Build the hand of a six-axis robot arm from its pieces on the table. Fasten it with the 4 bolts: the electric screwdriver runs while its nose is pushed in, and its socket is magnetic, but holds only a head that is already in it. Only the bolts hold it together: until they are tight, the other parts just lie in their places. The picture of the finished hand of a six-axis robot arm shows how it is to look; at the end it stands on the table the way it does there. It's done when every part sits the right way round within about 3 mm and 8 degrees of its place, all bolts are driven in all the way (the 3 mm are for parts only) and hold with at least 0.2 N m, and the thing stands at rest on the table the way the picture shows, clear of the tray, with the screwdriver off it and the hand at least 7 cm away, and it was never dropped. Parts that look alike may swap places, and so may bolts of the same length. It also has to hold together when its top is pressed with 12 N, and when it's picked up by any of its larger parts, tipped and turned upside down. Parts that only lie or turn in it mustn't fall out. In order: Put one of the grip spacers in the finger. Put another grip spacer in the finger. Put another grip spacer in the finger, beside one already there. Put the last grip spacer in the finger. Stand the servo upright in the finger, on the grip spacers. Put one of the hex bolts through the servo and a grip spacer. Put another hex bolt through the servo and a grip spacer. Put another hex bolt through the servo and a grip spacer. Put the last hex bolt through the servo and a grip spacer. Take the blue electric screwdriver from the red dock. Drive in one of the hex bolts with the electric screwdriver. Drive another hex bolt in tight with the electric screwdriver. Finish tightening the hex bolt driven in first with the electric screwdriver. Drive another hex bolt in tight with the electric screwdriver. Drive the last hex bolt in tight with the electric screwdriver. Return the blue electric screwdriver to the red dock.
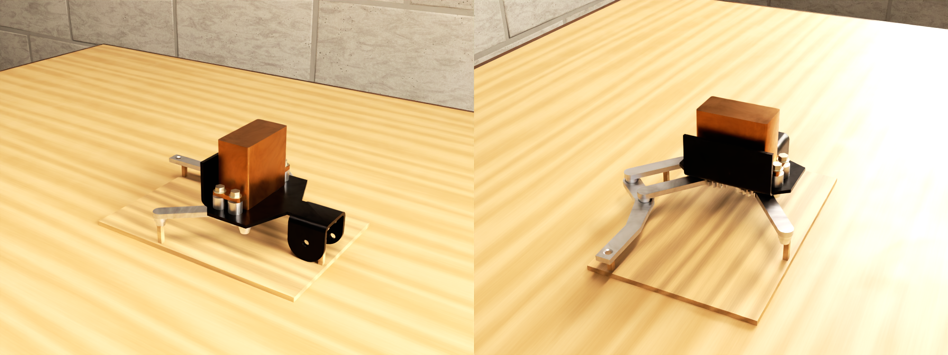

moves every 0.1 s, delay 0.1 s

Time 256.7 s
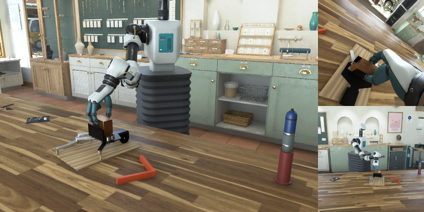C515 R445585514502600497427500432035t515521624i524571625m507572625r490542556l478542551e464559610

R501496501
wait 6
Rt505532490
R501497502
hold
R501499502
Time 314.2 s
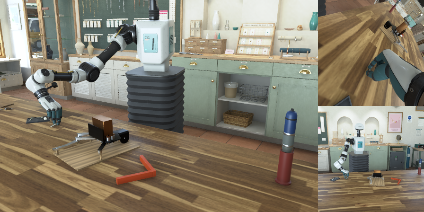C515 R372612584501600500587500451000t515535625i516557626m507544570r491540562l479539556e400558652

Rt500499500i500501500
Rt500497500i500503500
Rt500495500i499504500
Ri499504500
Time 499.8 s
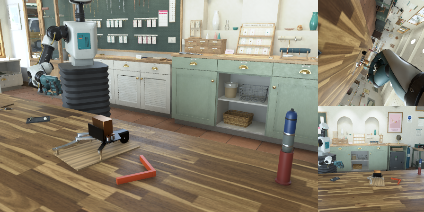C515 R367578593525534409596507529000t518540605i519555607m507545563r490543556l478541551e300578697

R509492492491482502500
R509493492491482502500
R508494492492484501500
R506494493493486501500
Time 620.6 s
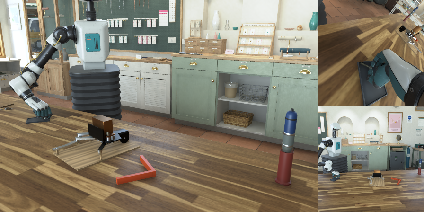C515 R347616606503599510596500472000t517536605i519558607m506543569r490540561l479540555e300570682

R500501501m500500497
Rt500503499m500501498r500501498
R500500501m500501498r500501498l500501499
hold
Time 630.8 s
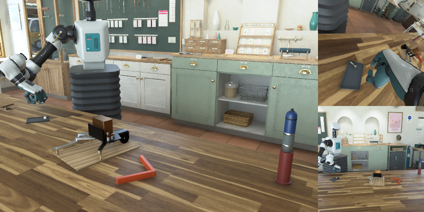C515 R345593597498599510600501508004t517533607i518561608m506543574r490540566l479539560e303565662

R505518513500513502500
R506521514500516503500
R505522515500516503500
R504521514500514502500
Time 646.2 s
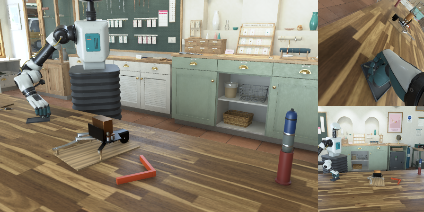C515 R346613610500599512586505450000t518539605i519555607m507544565r490542558l478541553e291563688

R497474500498503504500i501495498m500500499r500500499l500500499
R495478498496507508500t500505498
R493483497495510511500m500500498r500501498l500501499
R492487495494512513500i501495497l500501499
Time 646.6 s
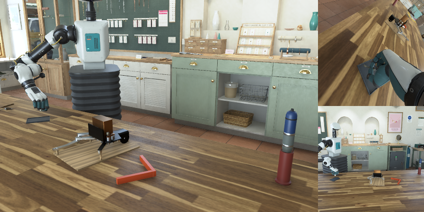C515 R343604610493599508582510444000t518539605i519555608m507544565r490542557l478541552e286556687

R491489495494512514500m500501499
R490490495494512514500m500501499
R489490494494512514500
R489489494493512515500
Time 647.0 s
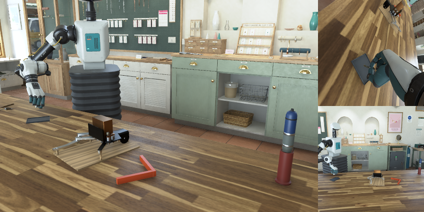C515 R338599607475597502568519429000t518539606i519555608m507545563r490543556l478542551e297568689

R489489494493512515500
R490490495494512515500
R490491495494512515500
R491491496494512515500
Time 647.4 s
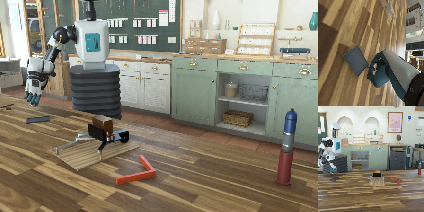C515 R332595605457590499550523417000t518539606i519555608m507545563r490543556l478542551e320583689

R490490496495512515500
R489490495495512515500
R489490494494512515500
R489491494494512515500
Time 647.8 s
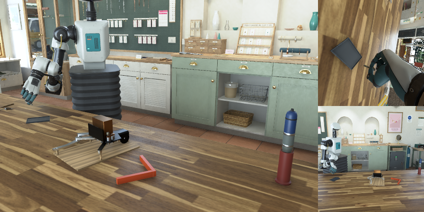C515 R327591603440580501530523407000t518539606i519555608m507545563r490543556l478542551e339588688

R490490494494512515500
R491490494494512515500
R491490494494512515500t501505498
R489490494494512515500
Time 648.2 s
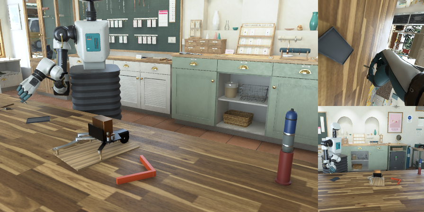C515 R322587600425566507508518402000t518539606i519555608m507545563r490543556l478542551e349589685

R488490494493512514500
R488491493493512514500
R489491494494512514500
R488490494494512514500
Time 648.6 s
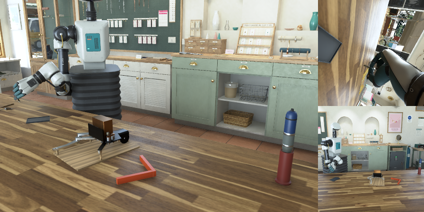C515 R316583598415551515487509401000t518540606i519555608m507545563r490543556l478542551e351589682

R489490494494512514500
R489491493494512514500
R488491493494512514500
R487491494494512514500
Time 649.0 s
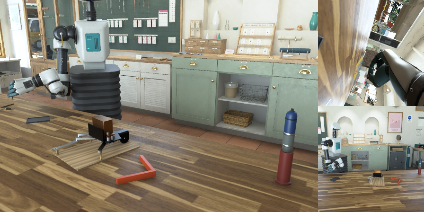C515 R311579595410535527469495405000t518540606i519555608m507545563r490543556l478542551e349587676

R489491495494511513500
R490491495494509512500
R492493496496507509500
R495494498497505506500
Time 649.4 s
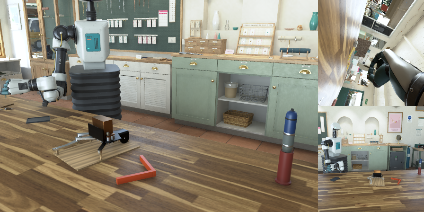C515 R306575593410522538458481411000t518540606i519555608m507545563r490543556l478542551e346586670

R498496500498503503500
hold
hold
hold
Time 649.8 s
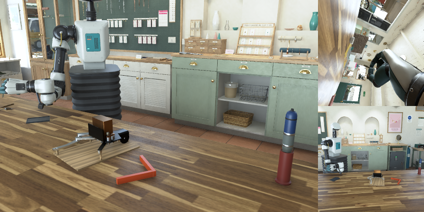C515 R305574592411519541455477414000t518540606i519555608m507545563r490543556l478542551e345585669

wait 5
B501502500
B503505499
B507510497
B511515496
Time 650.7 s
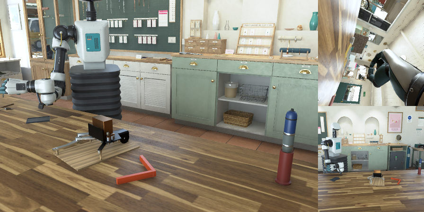C515 R306574592411519541455477414000t518540606i519555608m507545563r490543556l478542551e347585668

B514520495
B517525494
B520530492
B523534491
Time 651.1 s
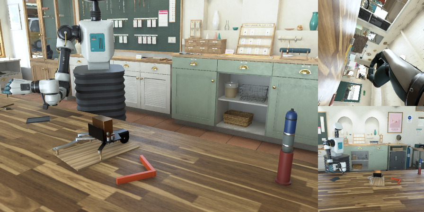C515 R314574590412519543454477414000t518540606i519555608m507545563r490543556l478542551e358585664

B525537490
B528542489
B531546488
B534549488
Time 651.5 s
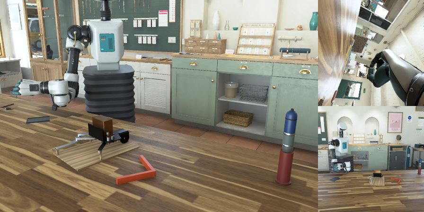C515 R329574585413519546451477416000t518540606i519555608m507545563r490543556l478542551e376585658

B536552487
B538554486
B539556485
B540558485
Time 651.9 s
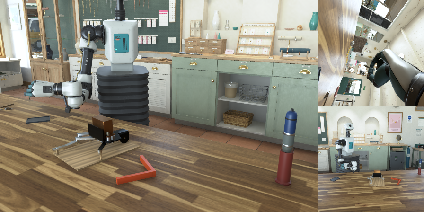C515 R350574578415519549448477418000t518540606i519555608m507545563r490543556l478542551e399585649

B542561485
B542561484
B543562484
B543562484
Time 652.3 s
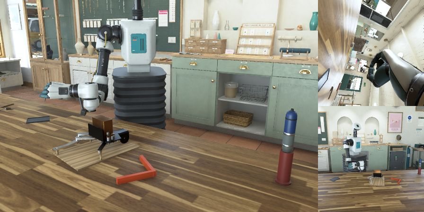C515 R372574568417519553444477420000t518540606i519555608m507545563r490543556l478542551e426585637

B544562484
B543562484
B543562484
B542561484
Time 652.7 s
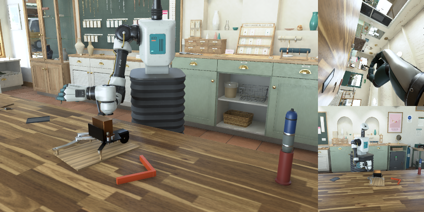C515 R395574557420519557440477423000t518540606i519555608m507545563r490543556l478542551e452585623

B540559485
B539557485
B538554486
B536552487
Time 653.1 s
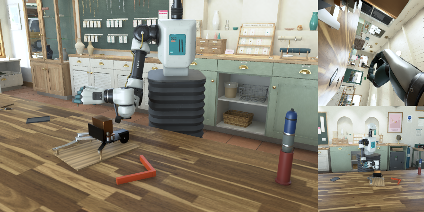C515 R416574547423519560437477426000t518540606i519555608m507545563r490543556l478542551e475585610

B533549488
B532546488
B530542489
B526538490
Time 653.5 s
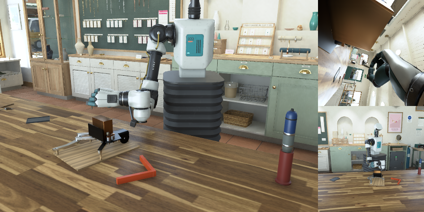C515 R433574537425519563434477428000t518540606i519555608m507545563r490543556l478542551e493585599

B523535491
B521530492
B518525493
B514521494
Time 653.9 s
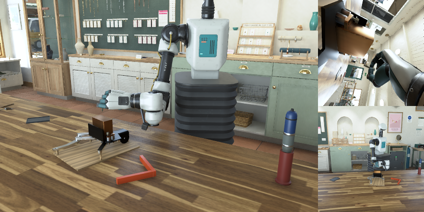C515 R445574530426519565432477430000t518540606i519555608m507545563r490543556l478542551e505585591

B510516496
B507511498
B504506499
Rt501505498
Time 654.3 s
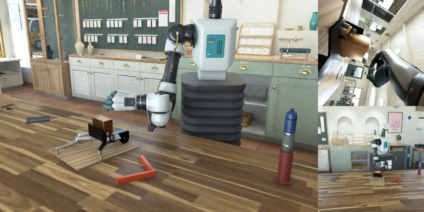C515 R450574526427519566432477431000t518540606i519555608m507545563r490543556l478542551e510585588

hold
hold
hold
hold
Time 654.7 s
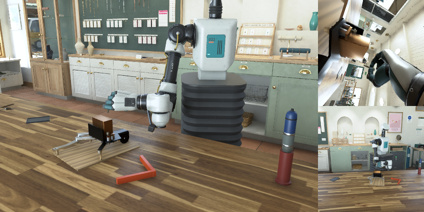C515 R449574526427519566432477431000t518540606i519555608m507545563r490543556l478542551e510585587

hold
hold
hold
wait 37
Rt502505497
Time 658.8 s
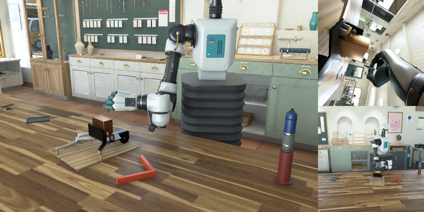C515 R450574526427519566432477431000t518540606i519555608m507545563r490543556l478542551e510585587

hold
hold
hold
Rt500505497
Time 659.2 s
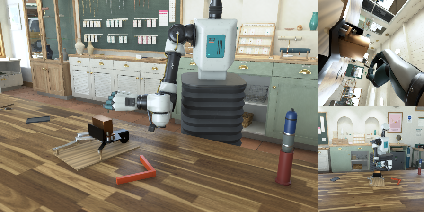C515 R450574526427519566432477431000t520539606i519555607m507545563r490543556l478542551e510585587

hold
R502498499
R504500493500499499500
R507502485
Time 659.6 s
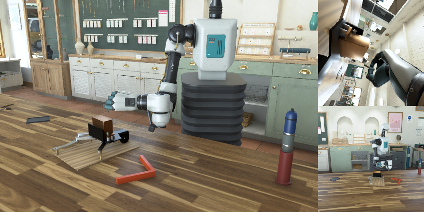C515 R450574526427519566432477431000t519539606i519555607m507545563r490543556l478542551e511585586

R510504478501498499500
R511505474501498498500
R511506473500497497500
R511507474500497498500
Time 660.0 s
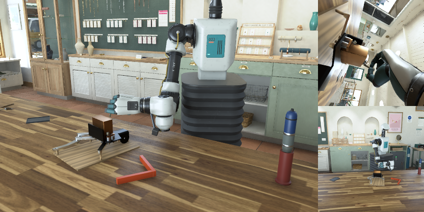C515 R453577516426520564433480429000t519539606i519555607m507545563r490543556l478542551e516583578

R509510478501498498500
R506512483500498498500t501506497
R502516491
R499518500
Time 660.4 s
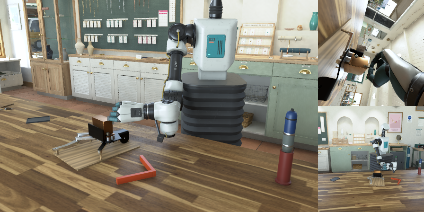C515 R457582507425522562435482426000t519540606i519554607m507545563r490543556l478542551e518580573

R498514504
R498508505
R499503503
R500500502
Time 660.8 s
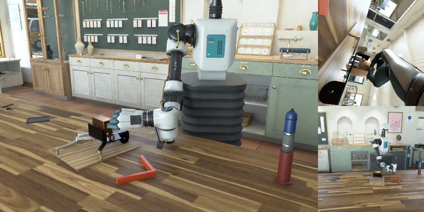C515 R455588508424522562435482426000t519540606i519554607m507545563r490543556l478542551e518581574

hold
hold
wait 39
R500500500501501501500
R500501500
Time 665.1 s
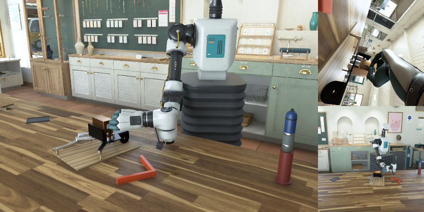C515 R455588508425522562434482427000t519540606i519554607m507545563r490543556l478542551e518581574

R500502500
R501502501
R501502501
R501502501
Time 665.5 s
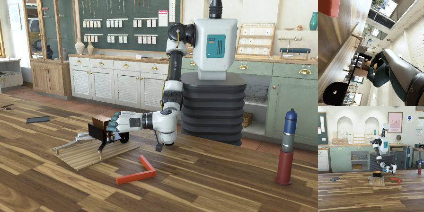C515 R455590508425521562434483427000t519540606i519554607m507545563r490543556l478542551e518581573

R501502500
hold
R502500501
hold
